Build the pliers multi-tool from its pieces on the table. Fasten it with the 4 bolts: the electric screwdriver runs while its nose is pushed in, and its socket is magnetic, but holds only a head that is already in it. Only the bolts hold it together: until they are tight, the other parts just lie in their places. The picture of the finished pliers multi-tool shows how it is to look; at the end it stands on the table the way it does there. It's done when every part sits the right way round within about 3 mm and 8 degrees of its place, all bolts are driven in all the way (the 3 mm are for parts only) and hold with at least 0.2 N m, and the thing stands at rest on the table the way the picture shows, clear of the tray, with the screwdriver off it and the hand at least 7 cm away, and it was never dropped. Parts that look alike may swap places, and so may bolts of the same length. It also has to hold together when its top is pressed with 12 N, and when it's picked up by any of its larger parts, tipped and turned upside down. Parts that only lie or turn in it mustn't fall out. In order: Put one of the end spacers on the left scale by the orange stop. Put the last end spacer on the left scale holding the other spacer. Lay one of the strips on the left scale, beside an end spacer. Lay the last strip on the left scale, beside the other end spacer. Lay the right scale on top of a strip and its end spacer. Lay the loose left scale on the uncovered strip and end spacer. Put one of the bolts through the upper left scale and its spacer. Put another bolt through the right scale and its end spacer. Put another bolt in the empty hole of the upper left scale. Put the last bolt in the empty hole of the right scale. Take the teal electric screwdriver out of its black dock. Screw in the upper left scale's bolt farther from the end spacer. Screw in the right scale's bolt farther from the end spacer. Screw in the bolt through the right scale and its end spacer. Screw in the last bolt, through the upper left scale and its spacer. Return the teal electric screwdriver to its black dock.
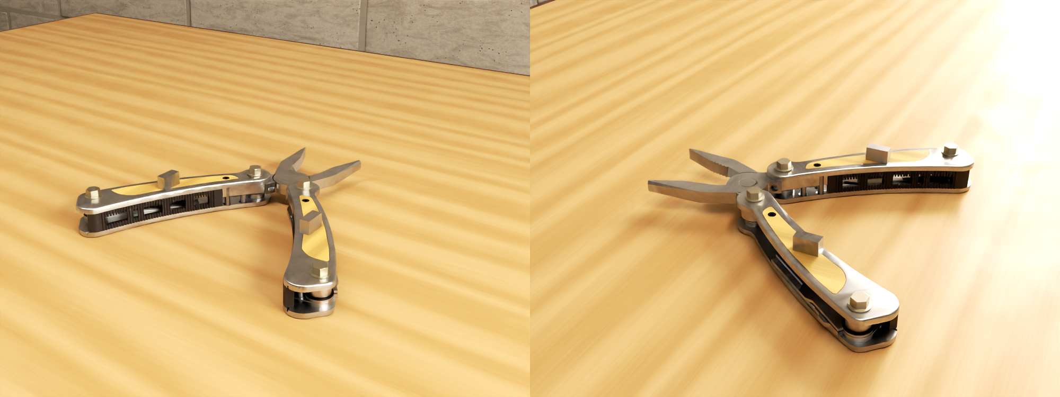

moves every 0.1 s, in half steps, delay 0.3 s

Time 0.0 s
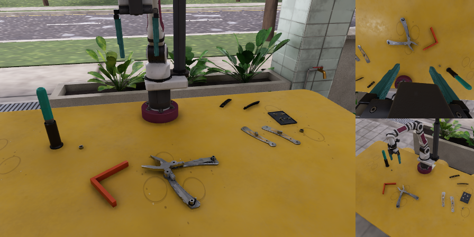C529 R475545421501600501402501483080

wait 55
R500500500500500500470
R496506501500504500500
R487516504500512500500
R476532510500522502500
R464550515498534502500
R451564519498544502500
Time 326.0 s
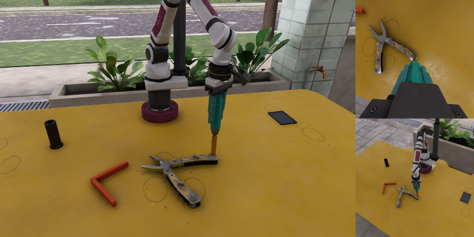C529 R529597424498600501575500566030

R499494496
R499496496
hold
R502494500
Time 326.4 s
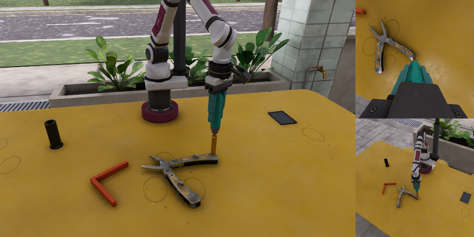C529 R529596424499600502575500566030

R504494503
R503496505
R501496506
hold
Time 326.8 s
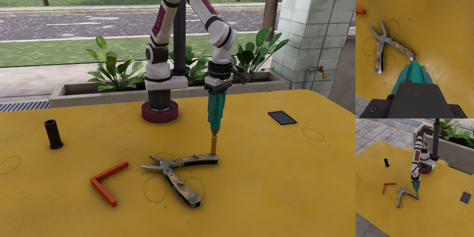C529 R529596424498600502575500566030

R500496502
R498496500
R498496498
hold
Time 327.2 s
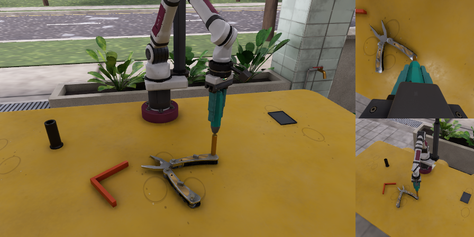C529 R529596424498600500575501566030

R500496500
hold
hold
hold
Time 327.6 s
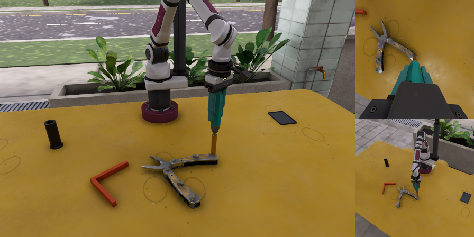C529 R529595424499600502575500566030

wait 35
R500496498
R500492498
R500484492500494500500
R497474483500486500500
R494468468500472500500
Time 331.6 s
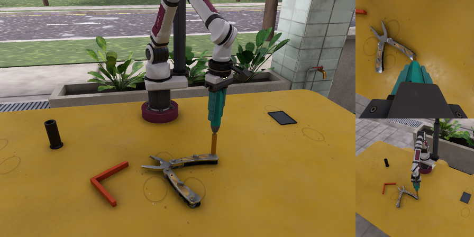C529 R529595424499600502575500566030

R490466455500456500500
R487468440500440500500
R486468428498430500500
R480478423498424500500
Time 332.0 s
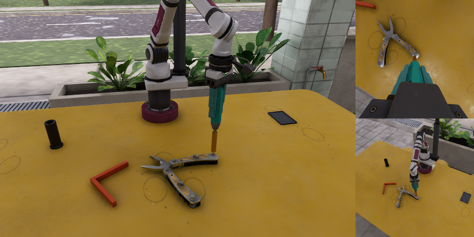C529 R528589418498600502560499580030

R475490420498420500500
R473496421500420500500
R470498425500420500500
R468504426498424500500
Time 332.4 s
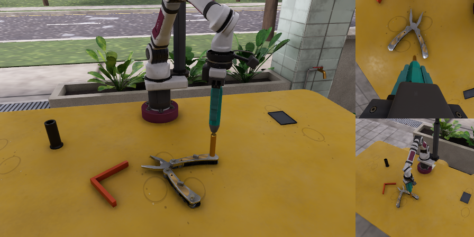C529 R524584402498600501510500599030

R462510425498426500500
R462514432500432500500
R463516440500440500500
R471518451498452500500
